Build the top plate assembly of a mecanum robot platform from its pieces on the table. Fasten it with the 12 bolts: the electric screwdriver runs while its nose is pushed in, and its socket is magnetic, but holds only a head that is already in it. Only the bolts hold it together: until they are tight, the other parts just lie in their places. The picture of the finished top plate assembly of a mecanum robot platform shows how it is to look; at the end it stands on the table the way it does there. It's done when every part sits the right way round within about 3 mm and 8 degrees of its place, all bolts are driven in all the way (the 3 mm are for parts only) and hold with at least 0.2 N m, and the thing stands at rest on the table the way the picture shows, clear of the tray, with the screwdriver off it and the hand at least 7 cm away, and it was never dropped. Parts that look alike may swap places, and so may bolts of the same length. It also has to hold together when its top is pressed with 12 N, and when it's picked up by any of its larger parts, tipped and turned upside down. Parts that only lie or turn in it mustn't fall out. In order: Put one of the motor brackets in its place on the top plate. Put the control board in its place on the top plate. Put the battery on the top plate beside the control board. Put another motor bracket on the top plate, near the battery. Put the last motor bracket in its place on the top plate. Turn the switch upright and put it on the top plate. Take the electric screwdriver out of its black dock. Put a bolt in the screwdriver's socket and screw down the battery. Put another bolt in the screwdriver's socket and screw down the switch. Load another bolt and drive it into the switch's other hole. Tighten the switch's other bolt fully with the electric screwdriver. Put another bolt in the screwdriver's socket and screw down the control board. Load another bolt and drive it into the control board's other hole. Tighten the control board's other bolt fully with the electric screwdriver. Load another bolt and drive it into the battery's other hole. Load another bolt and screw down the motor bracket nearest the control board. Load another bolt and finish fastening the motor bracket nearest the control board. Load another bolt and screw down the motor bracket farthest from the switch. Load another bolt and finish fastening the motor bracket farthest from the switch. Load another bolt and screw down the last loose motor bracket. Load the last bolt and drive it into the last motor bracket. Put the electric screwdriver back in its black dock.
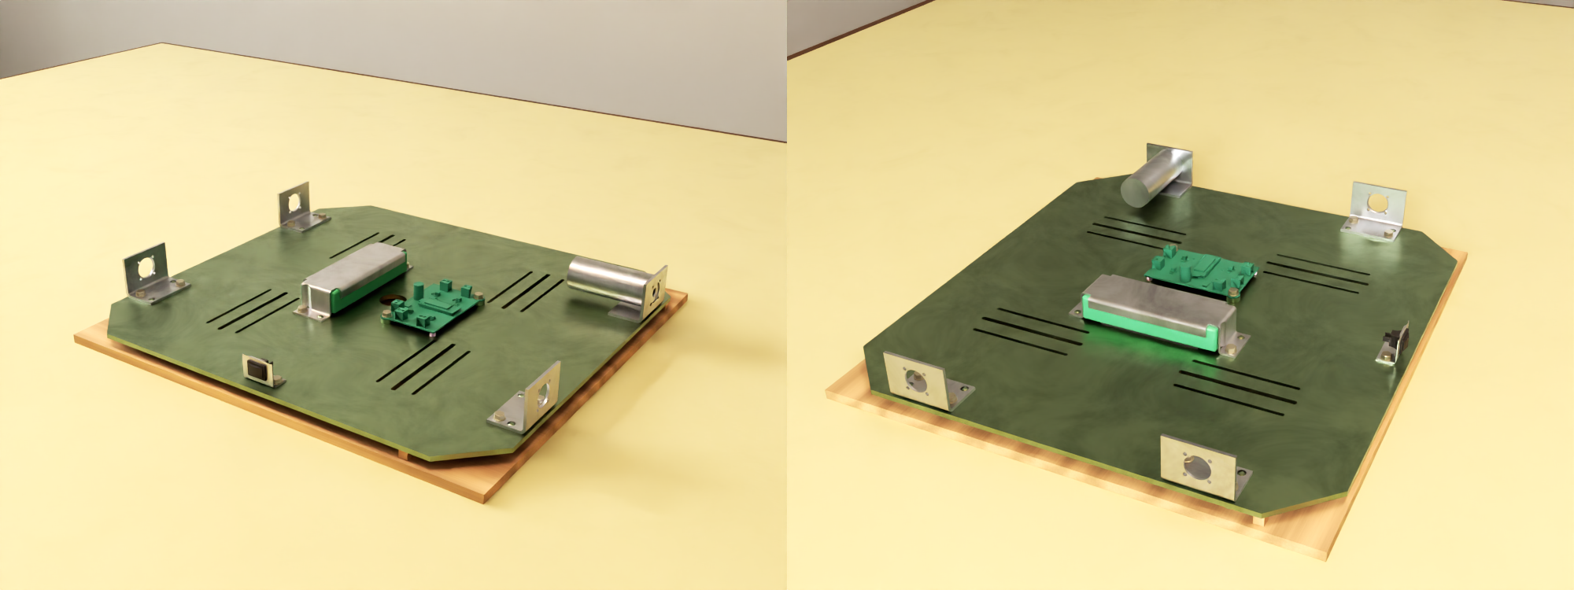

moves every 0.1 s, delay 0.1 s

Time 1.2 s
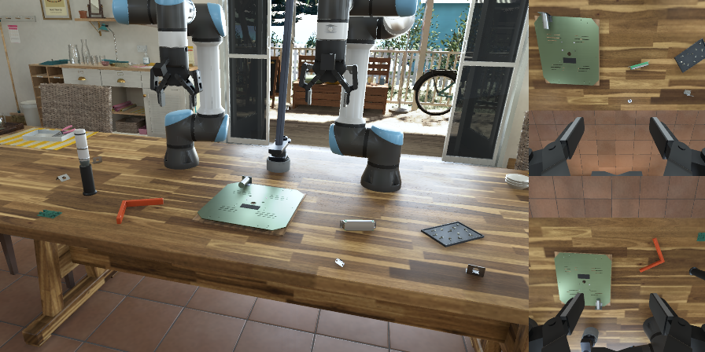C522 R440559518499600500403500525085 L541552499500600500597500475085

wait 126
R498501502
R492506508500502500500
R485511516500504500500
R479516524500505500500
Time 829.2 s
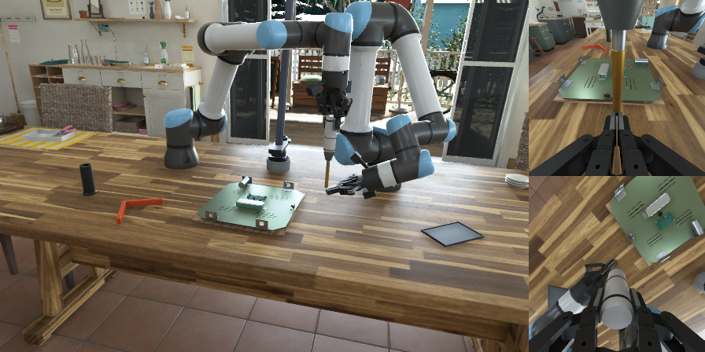C522 R551574533500600499445501583035 L554626531412541523526500597001

hold
L500499500
hold
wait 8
R500500500501497500500
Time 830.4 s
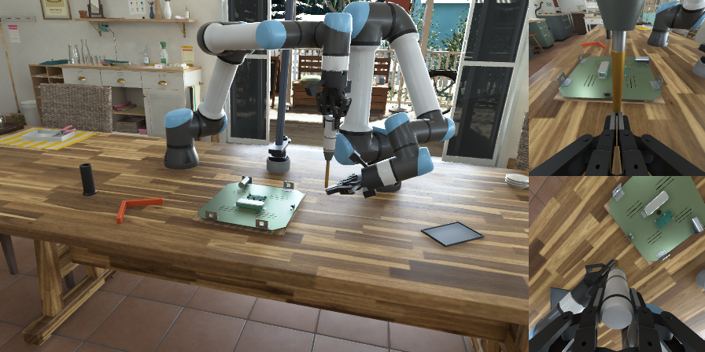C522 R550574533500600499446501584035 L554626531413543523526500597001

R500500500501492500500
R500500501500487501500
R499500501500484501500
R499500501501482500500
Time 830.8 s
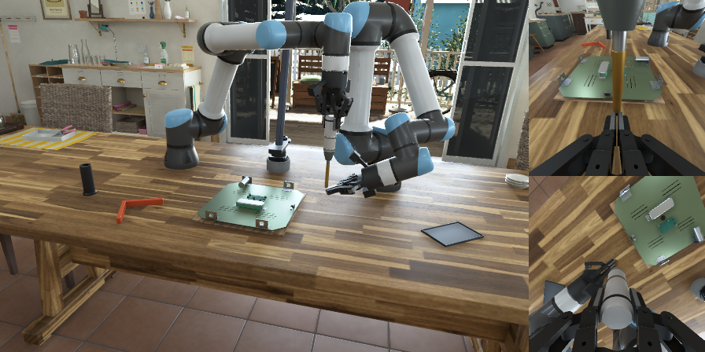C522 R550574533500600499435501576035 L554626531413543523525500597001

R499500500501482500500
R500500501501481501500
R500500501501481501500
R499500501501482501500
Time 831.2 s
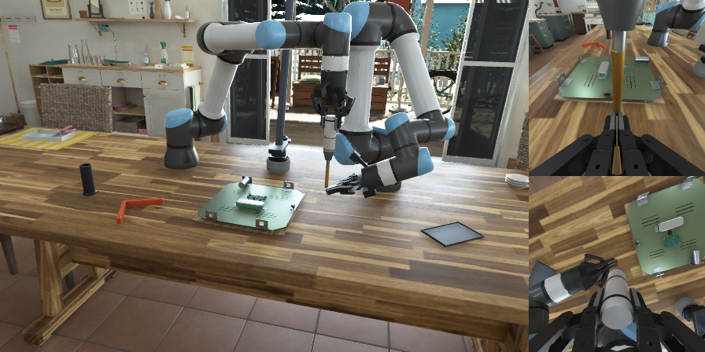C522 R550574533500600499416501555035 L554626531413543523525500597001

R499500500501482501500
R499500500501482501500
R499500500501481501500
R499500500501481501500
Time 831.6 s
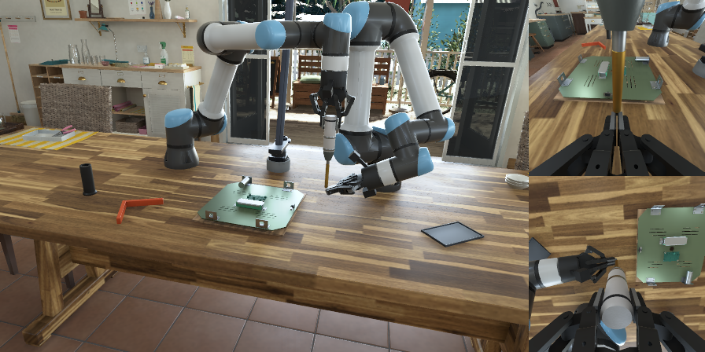C522 R550574533500600499403500526035 L553626531413543523525500597001

R499500500501481501500
R499500500501482501500
R499500500501482501500
R500500500500485501500
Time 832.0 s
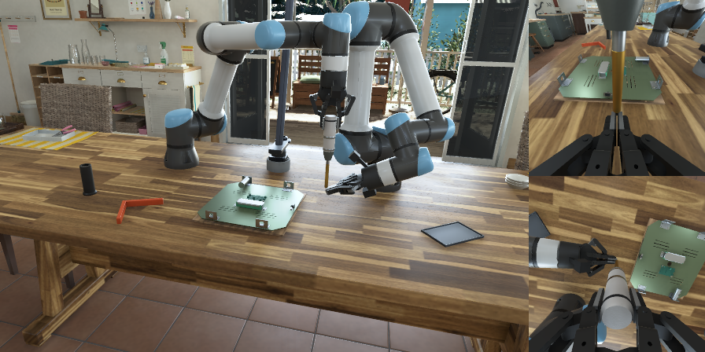C522 R550574533500600499400500501035 L553626531413543523525500597001

R500500501500489501500
hold
R499500500501498501500
hold
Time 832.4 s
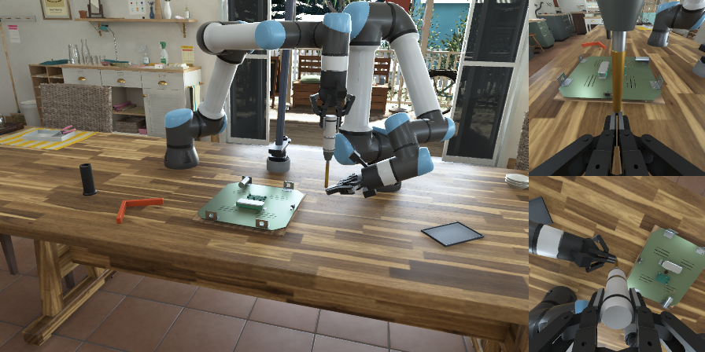C522 R550574533500600499401500488035 L554626531413543523525500597001

hold
R500500501
hold
hold
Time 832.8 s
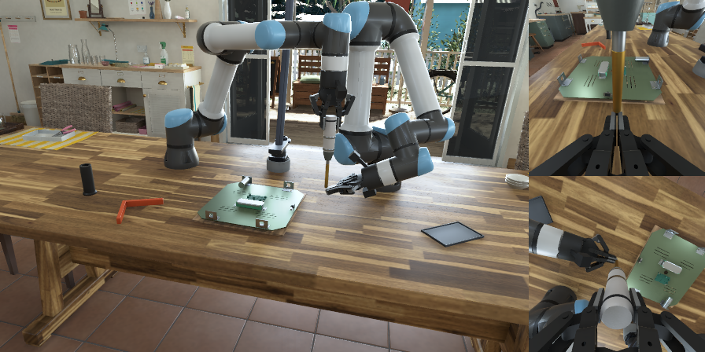C522 R550574533500600499401500488035 L553626531413543523526500597001

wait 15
L500500500500500500514
L500500500500500500512
R500500500
hold
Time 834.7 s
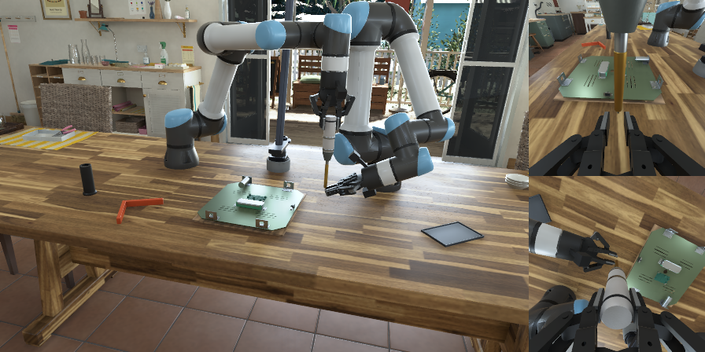C522 R550575533499600500401499488035 L553626531413543523526500597016

hold
hold
hold
R500495500 L502499500
R499492500 L505498499500500500540
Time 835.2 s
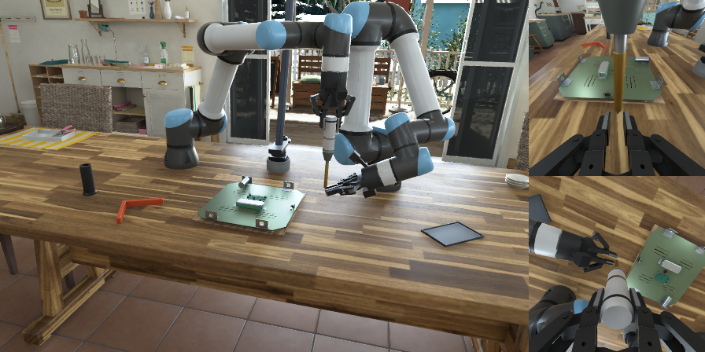C522 R550575533499600500401499488035 L554626531413543523526500597018

R492491494 L509495497498502499540
R482494487 L512492495496504498540
R472499480 L512491495493507497526
R467503475 L509492495490511496500
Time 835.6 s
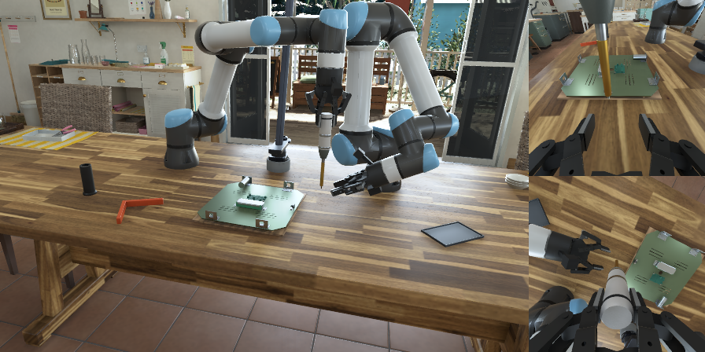C522 R543572528499600500401499487035 L558623529415547525531505595085

R464506473 L507492495489513495500
R464507473 L507492494489513494500
R464507473 L507493494489513494500
R462508472 L507493494488513494500
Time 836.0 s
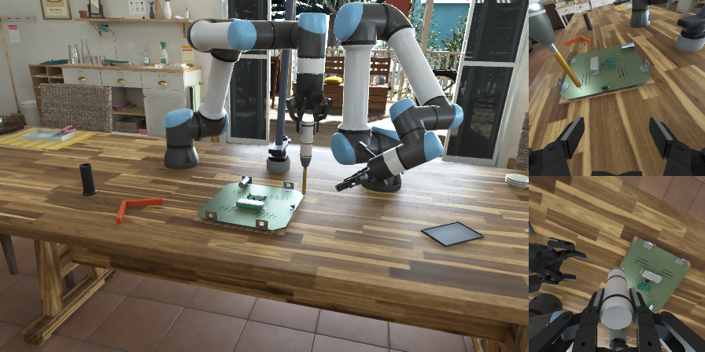C522 R529575518499600500401499487035 L561620527424557531547516587085

R462507473 L507493494489513494500
R462507473 L507493494489513494500
R464506475 L507493494489513495500
R468506477 L508492494489513495500
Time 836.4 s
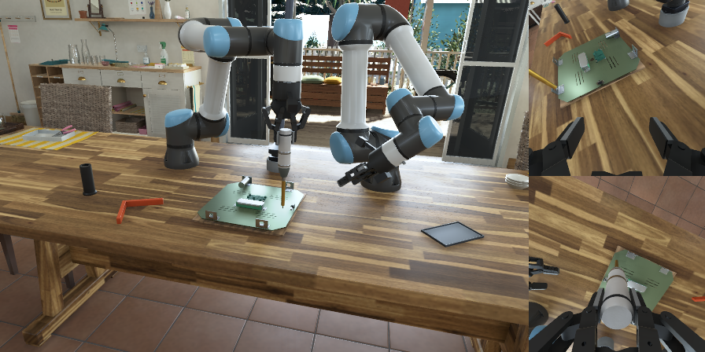C522 R511579504499600500401499488035 L565617525437570534566525571085

R477505483 L508492493489514494500
R485504490 L508493493489513494500
R492504495 L507492493489513494500
R497504498 L507491494490513494500
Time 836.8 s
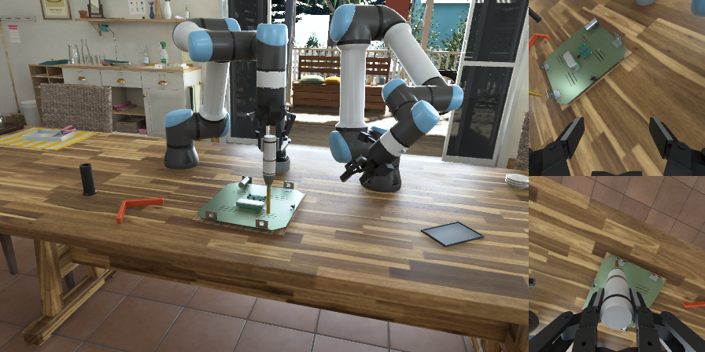C522 R504581499499600500401499488035 L568614522449579533579529554085

R500503500 L507492494490513494500
R500502501 L508492494490513493500
L508492494490514493500
L508492493489514493500
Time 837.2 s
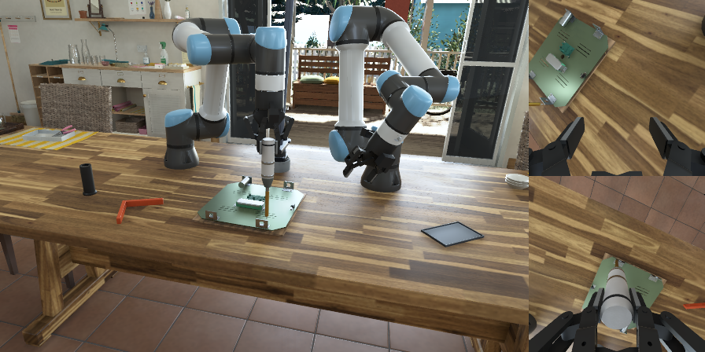C522 R504583499499600500401499488035 L571610519463588529591527532085

L508493494489513493500
L508492494490513493500
L508492494490513493500
L508492493490513493500
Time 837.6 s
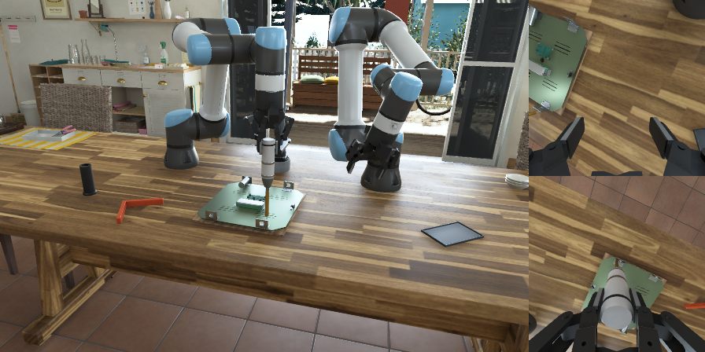C522 R504583499499600500401499488035 L575607516478595521597521509085

L508491492490513493500
L508491492490513492500
L507492493491511492500
L506493494492510493500
